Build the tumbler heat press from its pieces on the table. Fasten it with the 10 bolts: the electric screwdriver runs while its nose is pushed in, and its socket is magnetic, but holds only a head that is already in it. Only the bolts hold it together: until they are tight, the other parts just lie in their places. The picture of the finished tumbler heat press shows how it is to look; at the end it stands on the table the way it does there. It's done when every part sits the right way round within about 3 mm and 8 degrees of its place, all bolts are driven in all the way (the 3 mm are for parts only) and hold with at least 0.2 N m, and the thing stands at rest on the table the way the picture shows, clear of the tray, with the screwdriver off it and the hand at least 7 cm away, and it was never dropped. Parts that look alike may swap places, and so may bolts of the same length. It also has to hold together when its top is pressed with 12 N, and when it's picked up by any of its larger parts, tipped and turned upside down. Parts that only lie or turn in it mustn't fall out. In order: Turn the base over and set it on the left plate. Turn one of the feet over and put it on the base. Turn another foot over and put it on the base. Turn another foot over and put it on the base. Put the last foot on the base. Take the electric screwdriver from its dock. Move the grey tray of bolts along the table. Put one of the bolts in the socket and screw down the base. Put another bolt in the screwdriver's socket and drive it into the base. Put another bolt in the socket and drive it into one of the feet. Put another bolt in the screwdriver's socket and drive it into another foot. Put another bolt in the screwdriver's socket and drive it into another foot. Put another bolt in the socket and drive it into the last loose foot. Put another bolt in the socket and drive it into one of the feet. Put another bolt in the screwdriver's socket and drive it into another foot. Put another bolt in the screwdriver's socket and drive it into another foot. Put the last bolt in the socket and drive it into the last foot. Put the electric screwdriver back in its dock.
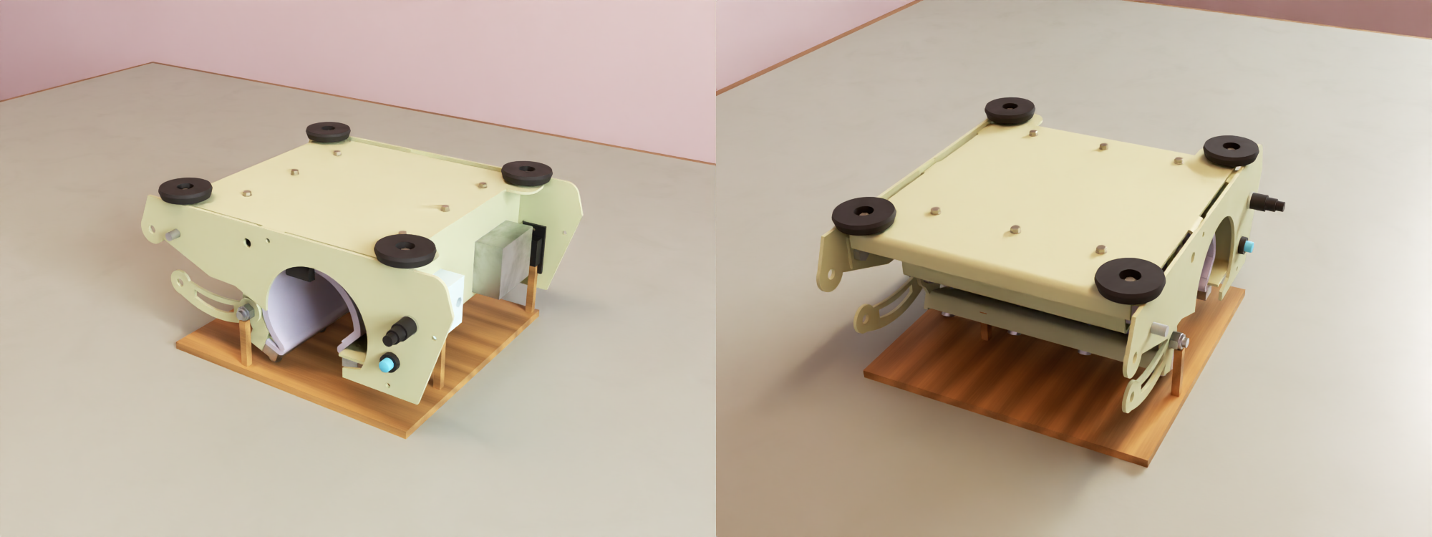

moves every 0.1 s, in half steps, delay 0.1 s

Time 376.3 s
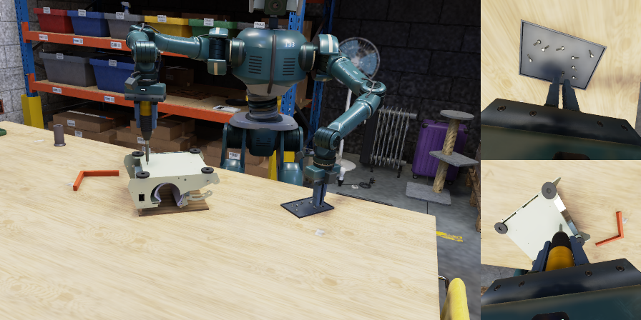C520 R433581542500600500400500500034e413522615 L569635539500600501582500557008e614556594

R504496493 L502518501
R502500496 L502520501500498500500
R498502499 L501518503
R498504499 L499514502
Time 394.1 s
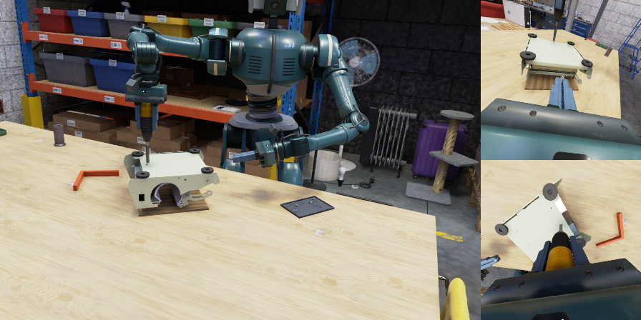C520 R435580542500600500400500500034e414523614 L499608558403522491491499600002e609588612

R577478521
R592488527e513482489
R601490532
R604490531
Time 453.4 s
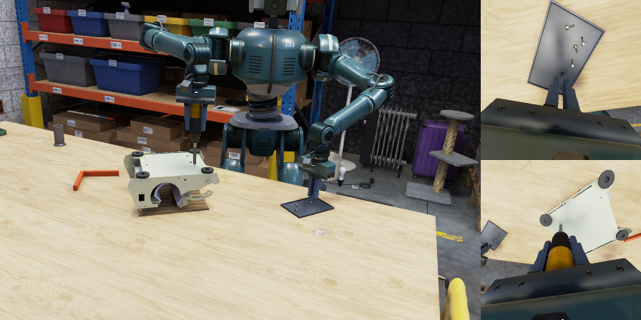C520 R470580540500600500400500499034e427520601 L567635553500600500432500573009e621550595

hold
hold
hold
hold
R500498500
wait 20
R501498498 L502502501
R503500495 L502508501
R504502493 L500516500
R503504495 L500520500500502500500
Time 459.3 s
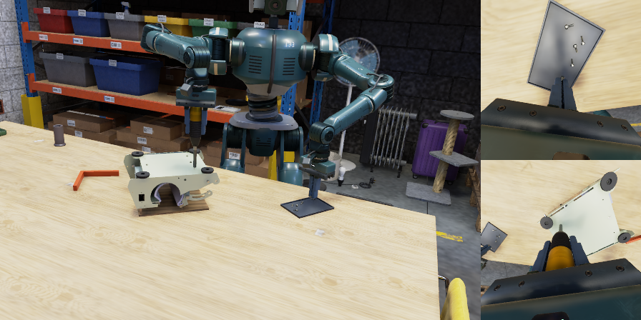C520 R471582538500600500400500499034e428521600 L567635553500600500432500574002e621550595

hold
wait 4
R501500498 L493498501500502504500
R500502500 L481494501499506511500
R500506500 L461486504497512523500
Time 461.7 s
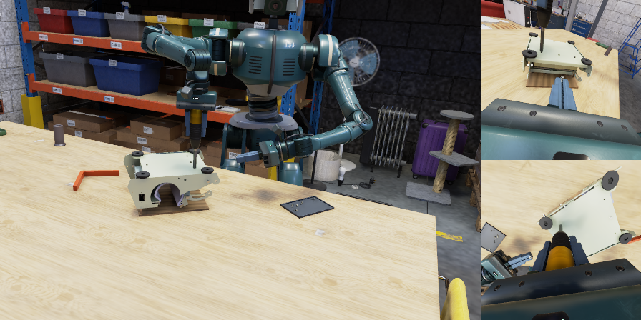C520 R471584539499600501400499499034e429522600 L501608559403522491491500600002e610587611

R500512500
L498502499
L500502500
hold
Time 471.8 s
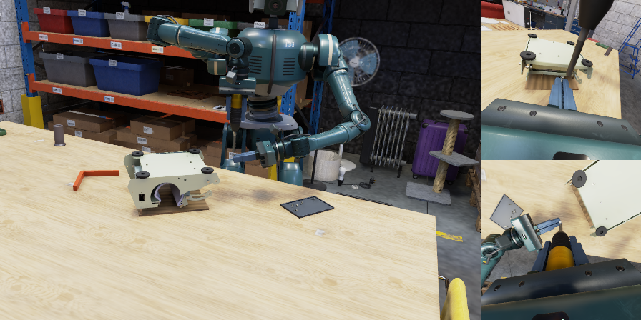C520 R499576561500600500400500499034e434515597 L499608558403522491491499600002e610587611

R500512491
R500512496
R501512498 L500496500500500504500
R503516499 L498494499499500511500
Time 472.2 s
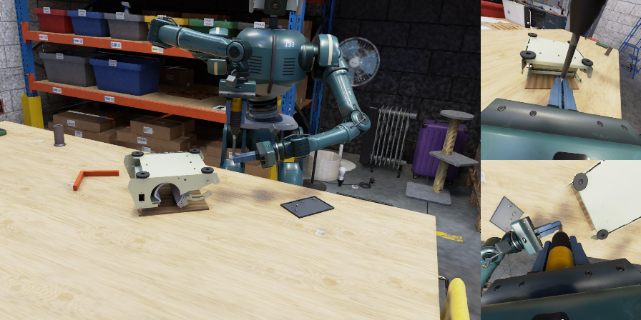C520 R500578559500600500400500499034e435516597 L500609558403523491491499600002e610587612

R500518500 L496492500498500517500
R500516500e503500499 L495490502497500526500
L495488502496500528500
R500512500 L495488502497500523500
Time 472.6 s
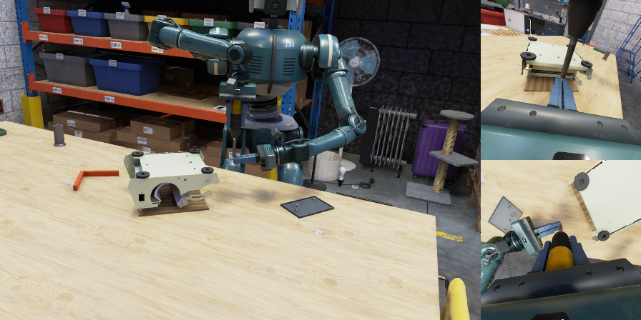C520 R500580559499600500400499499034e436516596 L499609558401510491491499600002e605594617

R500508500 L495488502499500515500
R500504500 L496492503
R500498500
R500494500
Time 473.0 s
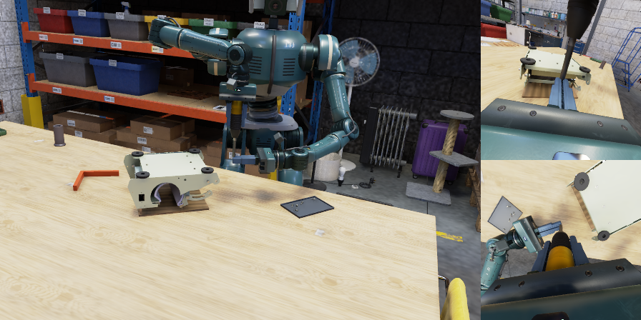C520 R500580559499600500400499499034e436516596 L499609558400503491491499600002e603596619

R500496500
R500500500 L500496500499500502500
hold
hold
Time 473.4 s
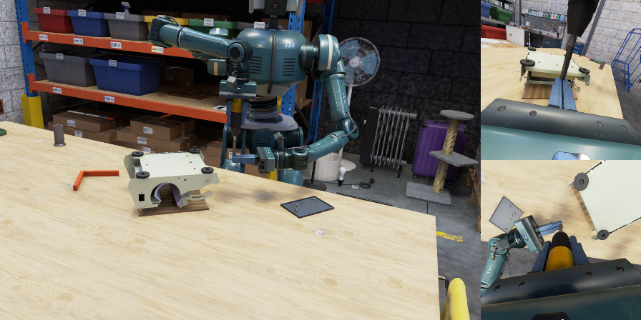C520 R500578559500600500400500499034e436515597 L499608558400502491491500600001e603596619

hold
hold
hold
hold
hold
L499498502
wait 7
L500498500499500502514
L500498500499500502509
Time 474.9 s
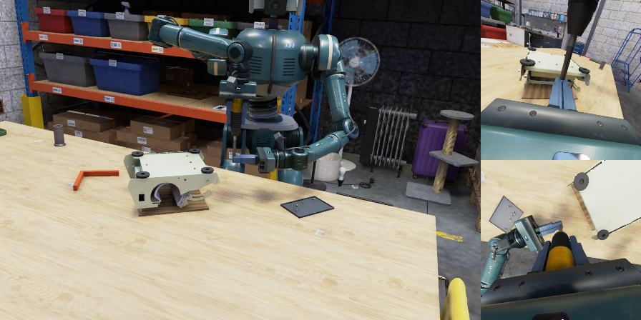C520 R500578559500600500400500499034e436515597 L499608558400502491491500600001e602596619

hold
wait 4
R499500502
R499494502
R499484502
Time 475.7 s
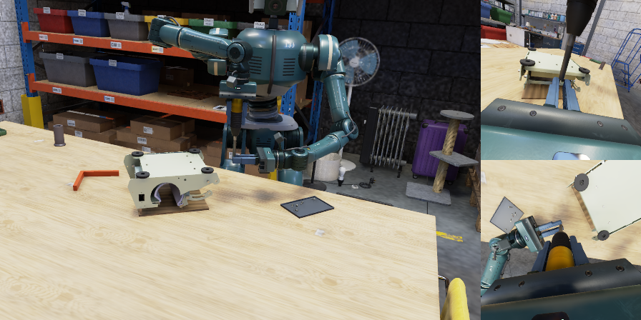C520 R500578558500600499400500499034e436515597 L499608558400502491491500600009e602596619

R497474501 L504500502501500498500
R492466498 L507504504502500496500
R478468499 L520504502500500488500
R454476500 L534504500496502477500
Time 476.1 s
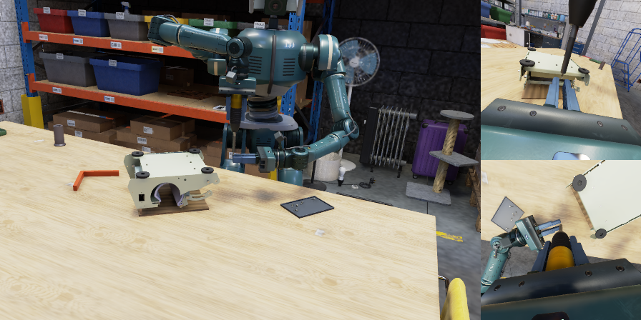C520 R498573559500600500400500499034e434513598 L500608559400503491491499600009e605595619

R429486500 L546508500489504466500
R406496497 L552514496480506457500
R393502496 L550520491466510454500
R390504497e440512552 L544524485456518456500
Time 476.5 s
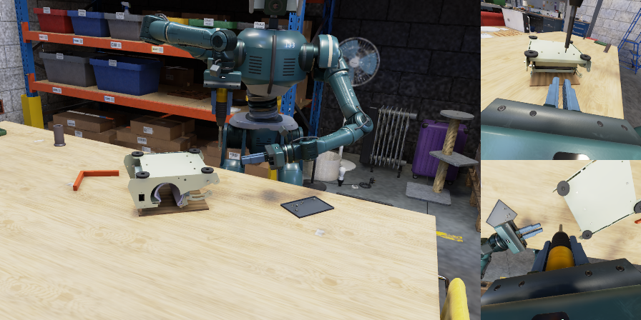C520 R485571558500600500400500499034e425514604 L508610558403524492494509599009e615587614

R390504497 L539530483450524457500
R393502496 L537530482450528459500
R391504495 L536530483450532457500
R391504495 L536526483454536459500
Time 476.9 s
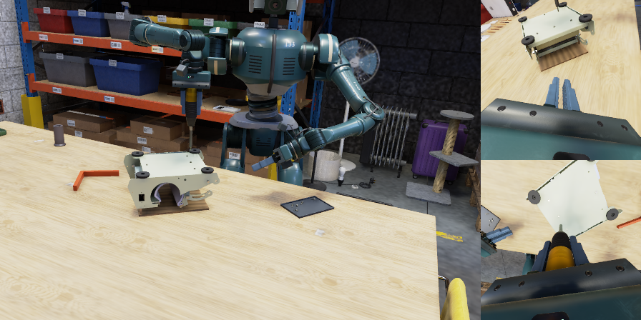C520 R462572557500600500400500499034e413518615 L517615555414551493517541589009e620577608

R392504498 L538526484457540458500
R394504497 L538526484458542459500
R410508499e481506531 L538524484463544459500
R433516498 L539526483467548459500
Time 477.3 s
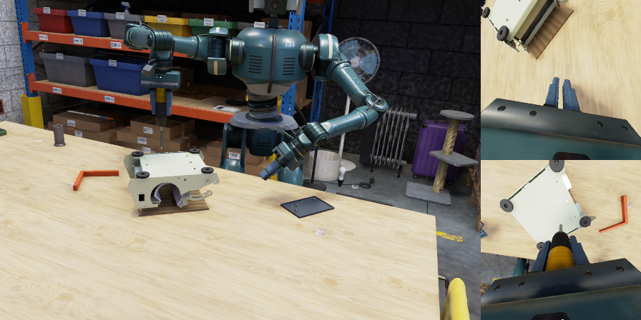C520 R436574557500600500400500499034e405522626 L526622551434575495559556558009e619567601

R458520498 L540526481469550460500
R480522498 L542528482471552461500
R496516500 L541526484475554462500
R502508501 L539524483480556462500
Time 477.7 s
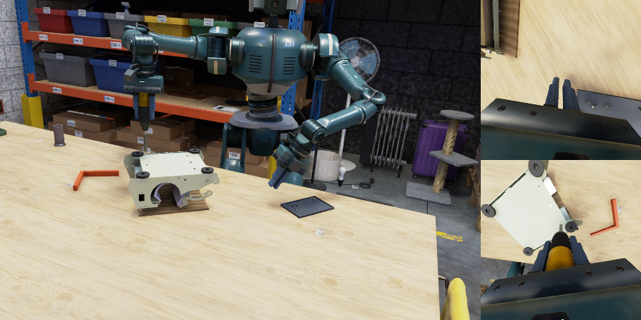C520 R429578556500600500400500499034e404523627 L533627548453588497585546524009e615563597

L539524483483558461500
R500498500 L541524484487560461500
L541522484491556463500
L535518485493552467500
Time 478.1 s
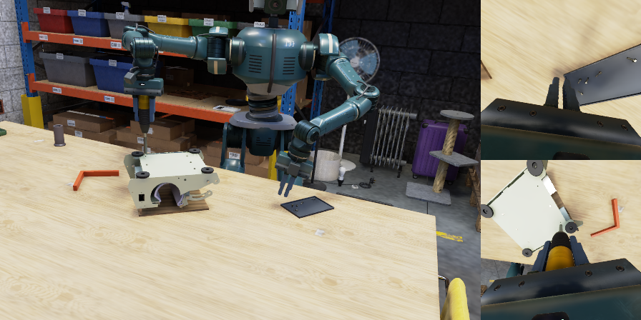C520 R429580556500600500400500499034e404524628 L543632544482598500595517475009e605558592

L527514488496542473500
L518510492501530482500
L512506495501516489500
hold
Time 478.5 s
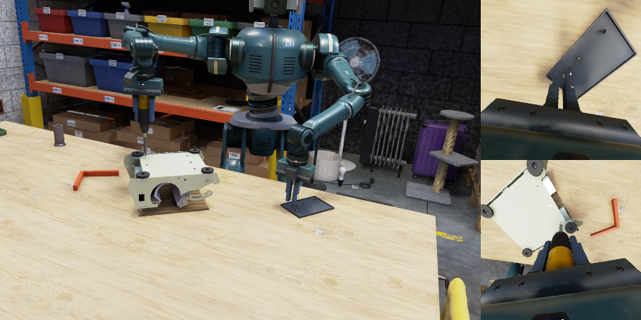C520 R429580556500600500400500499034e404524628 L548635541499600501586501449009e600557590

hold
hold
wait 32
R502500496 L500506500
R501504494 L498512499500498500500
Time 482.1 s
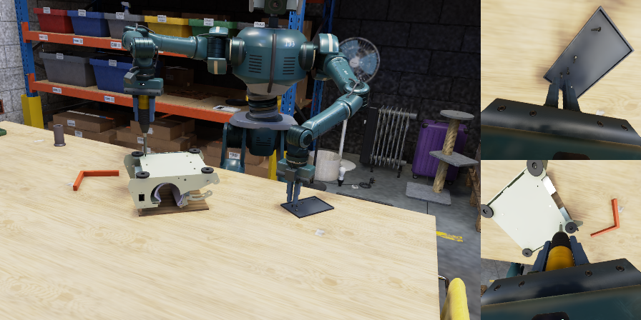C520 R429580556500600500400500499034e404524627 L548635541500600501586500448009e599557590

R499506493 L498518499500496500500
R500504496 L499520497
R501502498 L500518500
R500502500 L500512500
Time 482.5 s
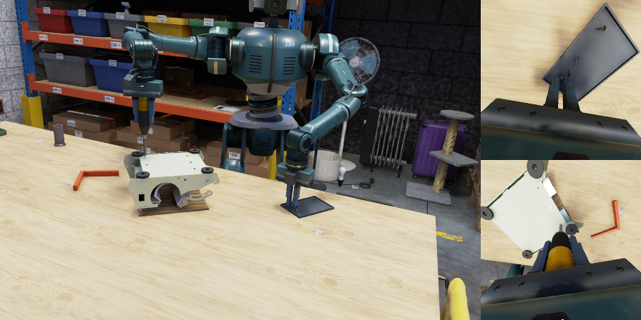C520 R429581555500600500400500499034e405524626 L548639541500600501587500450009e597559591

R498504499
L500502500
hold
L500502500500500500491
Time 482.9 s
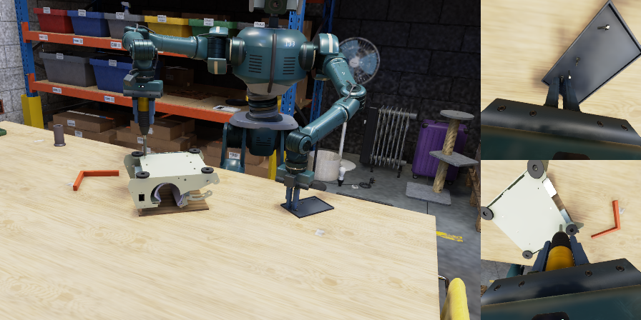C520 R429581555500600500400500499034e405524626 L548640541500600501587500450009e597559591

R501504498
hold
hold
hold
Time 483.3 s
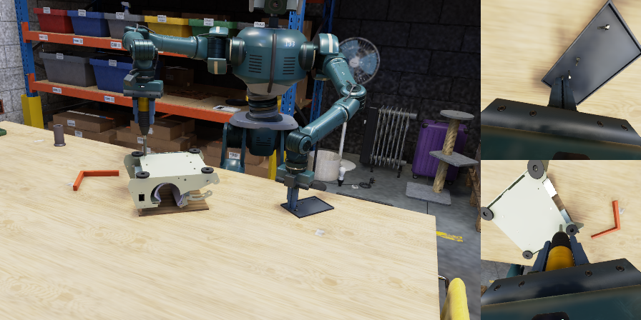C520 R429581555500600500400500499034e405524626 L548640541500600501587500450002e597559591

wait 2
L500500500
L500498500
L500490500
L501480498
L501474498
L501476498
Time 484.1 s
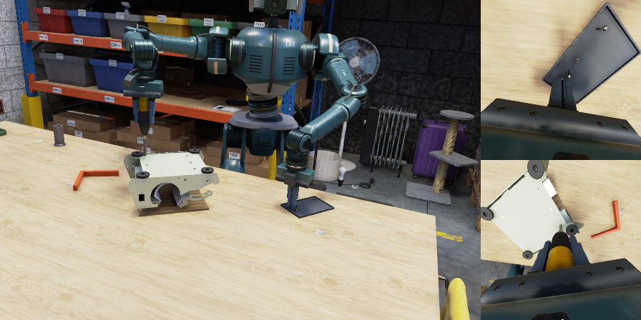C520 R429581555500600500400500499034e405524626 L548638541500600501587500450002e599557590

L500486500
L500496500
hold
hold
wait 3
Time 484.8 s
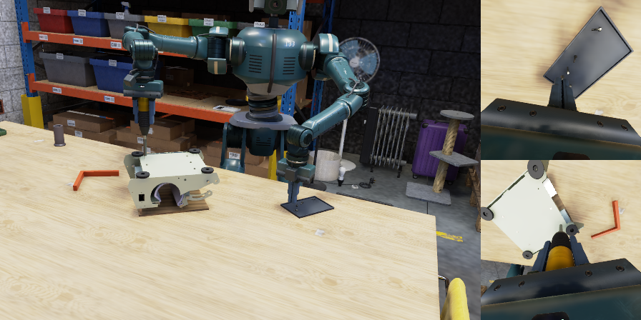C520 R429581555500600500400500499034e405524626 L548635541500600501587500450002e599556590

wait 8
R497506501
hold
R496504503
R496504503
hold
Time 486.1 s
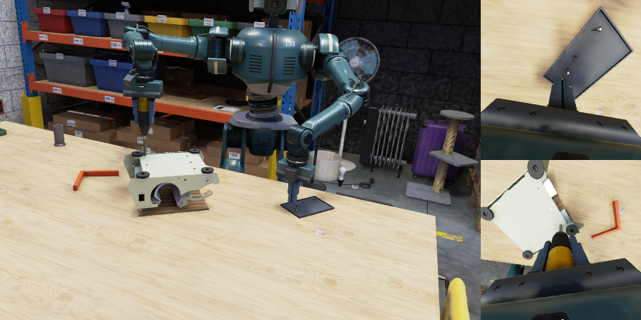C520 R429581555500600500400500499034e405524626 L548635541500600501587500450002e599556590

R496506503
hold
hold
hold
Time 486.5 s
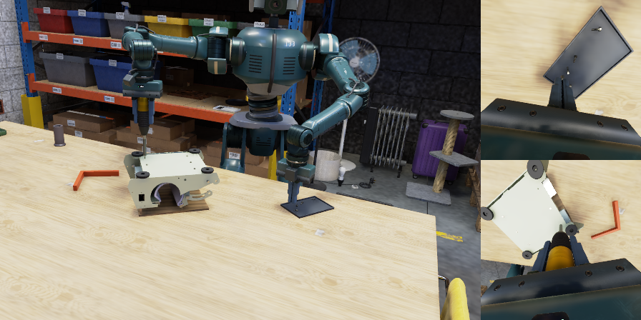C520 R428581555500600499400500499034e405524627 L548635541500600501587500450002e599556590

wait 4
R498504499
hold
R499506497
hold
hold
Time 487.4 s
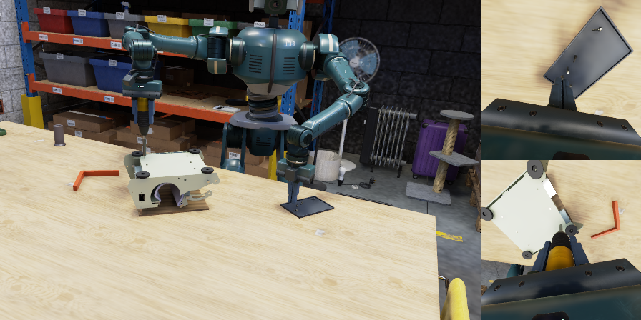C520 R428581554500600500400500499034e405524626 L548635541500600501587500450002e599556590

R498504499
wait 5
R500504500
R502504501
hold
R502504501
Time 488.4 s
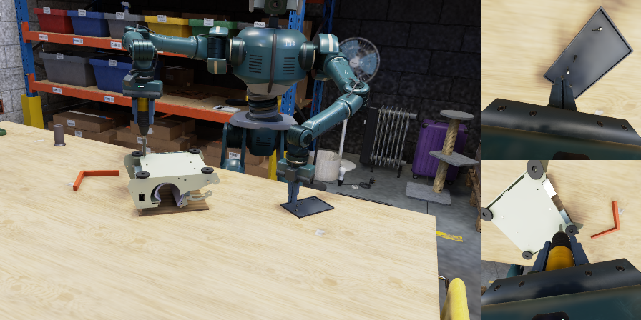C520 R429581554500600500400500499034e405524626 L548635541500600501587500450002e599556590

R504504502
hold
R504504502
R504504502
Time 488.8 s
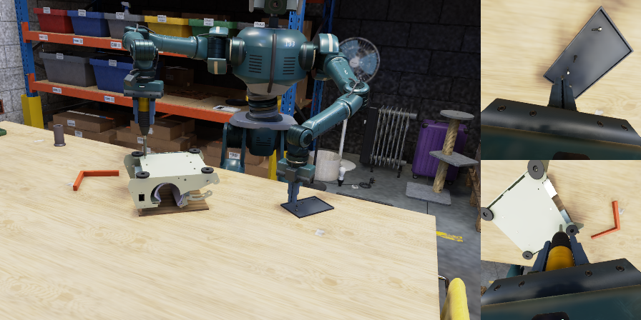C520 R429581555500600500400500499034e405524626 L548635541500600501587500450002e599556590

hold
hold
R502504501
hold
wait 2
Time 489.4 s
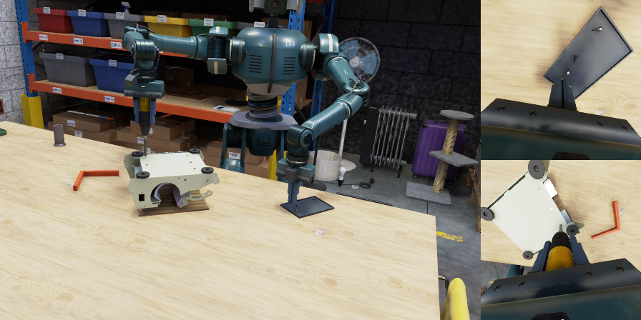C520 R429581555499600499400499499034e405524626 L548635541500600501587500450002e599556590

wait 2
R501504503
R500504504
hold
R498506504
R497506505
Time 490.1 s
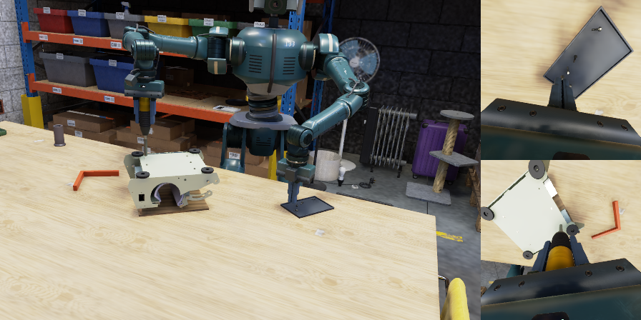C520 R429581555500600499400500499034e405524626 L548635541500600501587500450002e599556590

R499504506
R499504506
hold
hold
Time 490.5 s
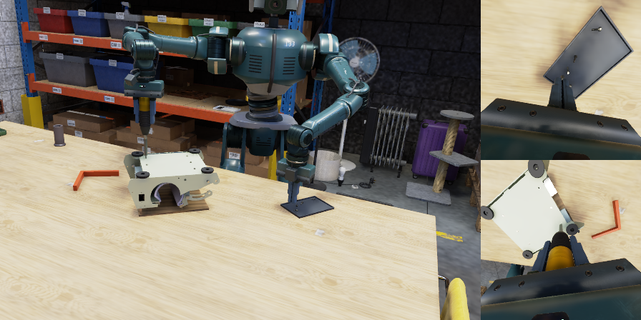C520 R429581555500600499400500499034e405524627 L548635541500600501587500450002e599556590

hold
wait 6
R497504501
hold
R495506502
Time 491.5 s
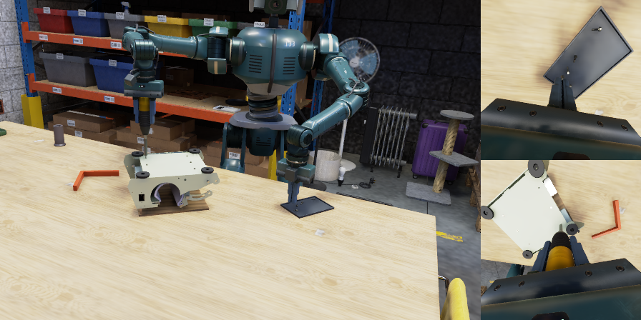C520 R429581555500600499400500499034e405524627 L548635541500600501587500450002e599556590

hold
R496506500
R496506500
hold
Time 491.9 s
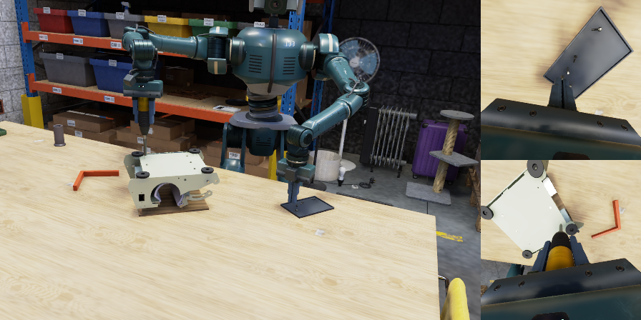C520 R429581555501600500400501499034e405524627 L548635541500600501587500450002e599556590

hold
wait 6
R496504498
hold
R497504496
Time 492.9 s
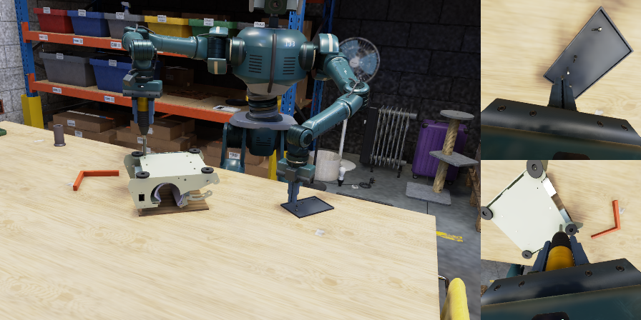C520 R428582555500600500400500499034e405524627 L548635541500600501587500450002e599556590

hold
R499496497
hold
hold
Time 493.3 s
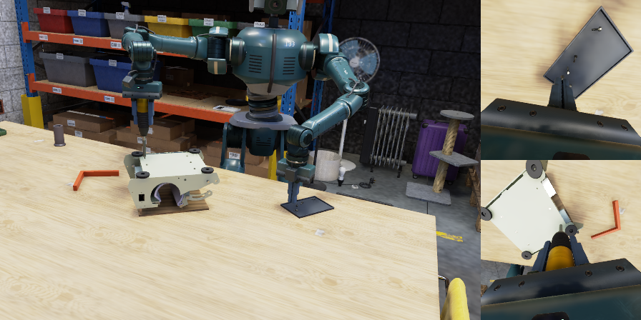C520 R428582555501600500400501499034e405524626 L548635541500600501587500450002e599556590

hold
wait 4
L499500502499498502500
R500500500 L494496503499492506500
R502502501 L487494507500482512500
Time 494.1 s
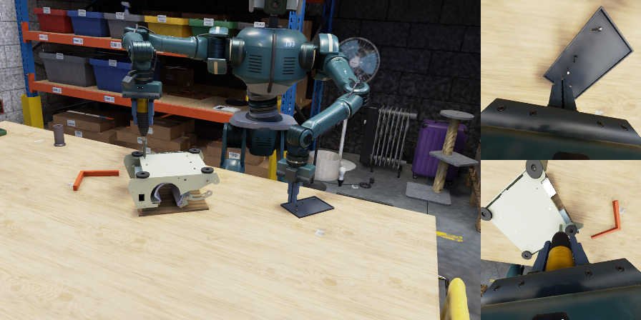C520 R428582555501600500400501499034e405524626 L548635541500600501587501450002e600556590

R504508502 L476488510501468519500
R504510502 L467484514504456527500
R503514499 L462480516507448533500
R501518498 L459480516509444537500
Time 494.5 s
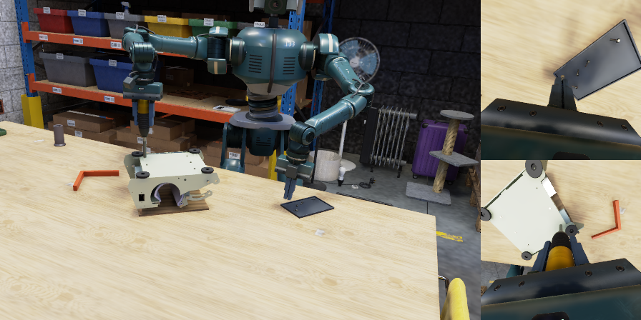C520 R428583555500600500400500500034e405525626 L544633543487599500595512470002e604557591

R501516498 L459480516513442539500
L461478517517442539500
L461478517522444539500
L461476517525446538500
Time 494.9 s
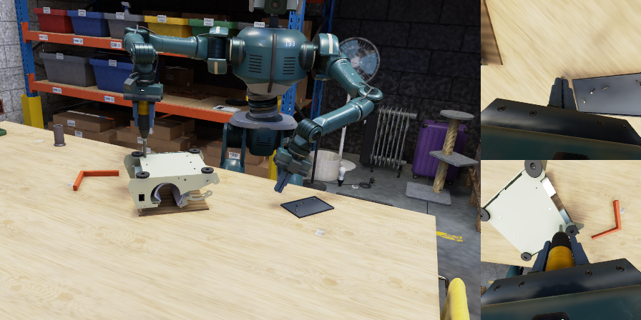C520 R429584555499600500400499500034e405525626 L535628547461592497591539513002e613561595

L461476517529450539500
R500514500 L461474517533452541500
R503514499 L461474517535454540500
L462474516537456541500
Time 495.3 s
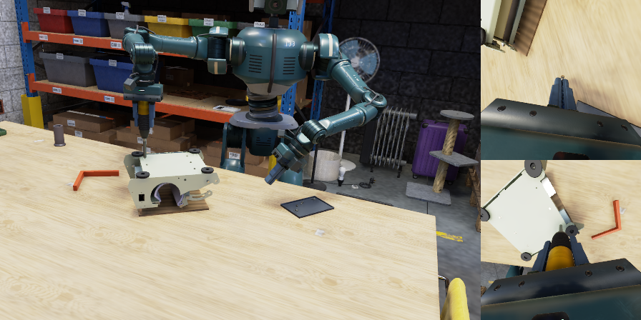C520 R429584555499600500400499500034e405525626 L526622551435576495560555558002e619569602

L464474517542460541500
L464474517544462540500
L462474516546466541500e504534523
Re499500502 L462474516548470542500
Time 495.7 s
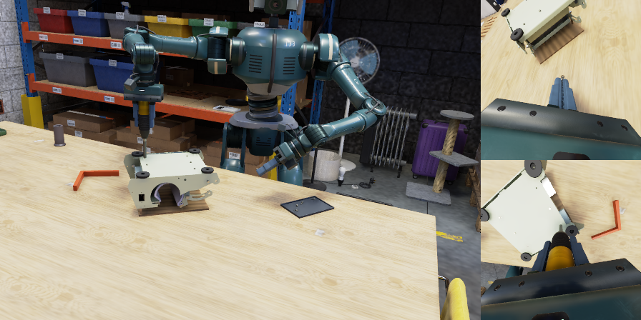C520 R429584555499600500400499500034e405525625 L518616555417555493523545586002e620576607

R500514500 L465474515550472541500
L463474514549476540500
L458478511543482535500
L453482506533488527500
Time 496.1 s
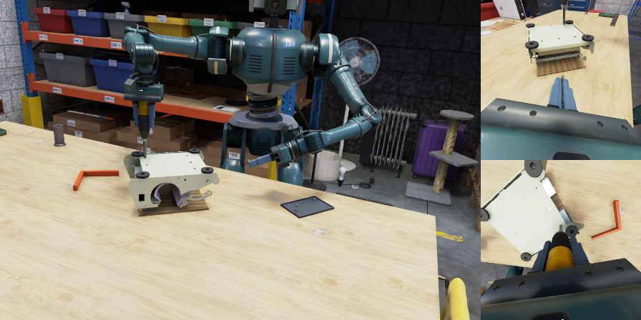C520 R429584555499600500400499500034e405525626 L512611558406534492498518598002e618582611

L451488503521494516500
L457494499510496507500
L469498499504498502500
L481500497
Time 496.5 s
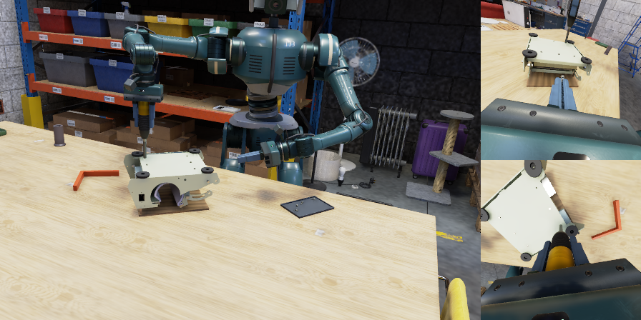C520 R429584555499600500400499500034e405525626 L501608559403522491491500600002e611587612

hold
hold
hold
R502514501
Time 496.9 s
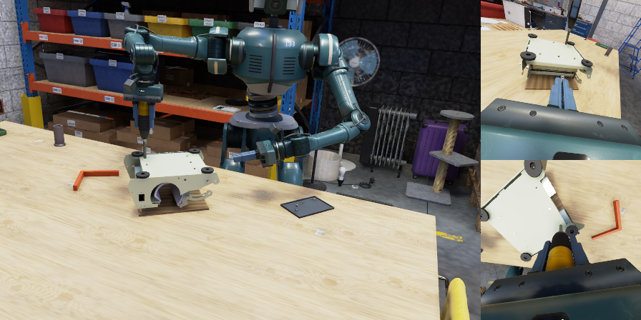C520 R429584555499600500400499500034e405525626 L500608558403522491491499600002e610587612

hold
hold
R500514500
hold
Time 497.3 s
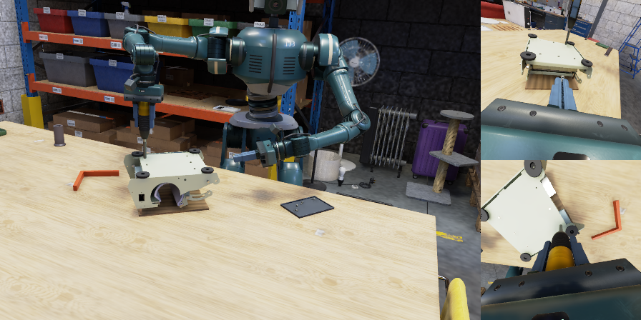C520 R429584555499600500400499500034e405525626 L500608558403522491491500600002e610586611

hold
hold
hold
hold
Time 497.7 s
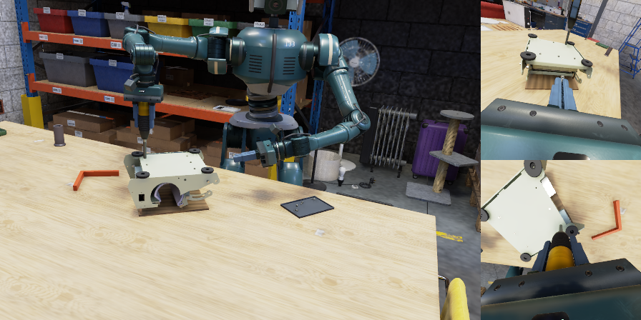C520 R429584555499600500400499500034e405525626 L500608558403522491491500600002e610586611

hold
hold
hold
hold
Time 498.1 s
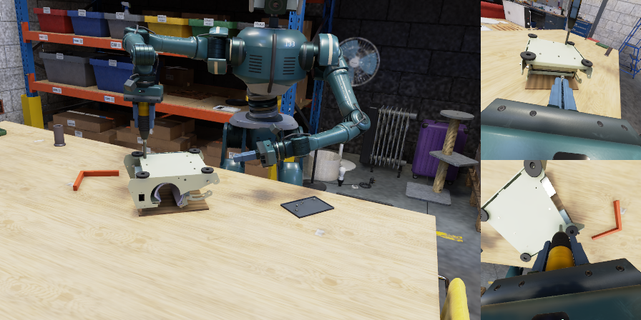C520 R429585555499600500400499500034e405525626 L500608558403522491491500600002e610586611

hold
hold
hold
hold
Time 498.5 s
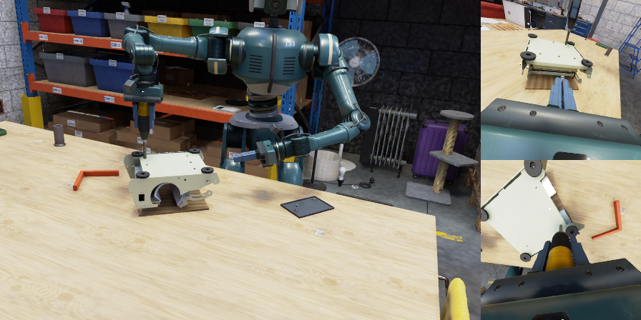C520 R429585555499600500400499498034e405525626 L500608558403522491491500600002e610586611

hold
hold
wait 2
R503506499
R503496499
